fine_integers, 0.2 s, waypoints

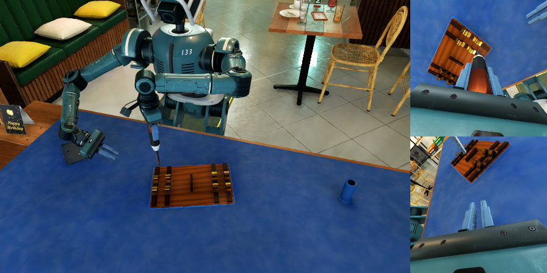R 479 -141 819, -7 88 -48, 94 -9 -32, 11. L 486 66 989, 0 -1 -100, -72 -70 1, 30. Base. Camera 1201 518 1663, -72 -26 -64, -32 95 -3
47925,-14057,81944,-17125,-12852,-6766,1055,48573,6631,98878,28865,-12175,122,3047,0,0,0

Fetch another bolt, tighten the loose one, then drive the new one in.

47078,-23476,81154,-22801,-9628,-2350,1055,48948,15818,98061,28992,-12035,95,0,-6,-41,-1
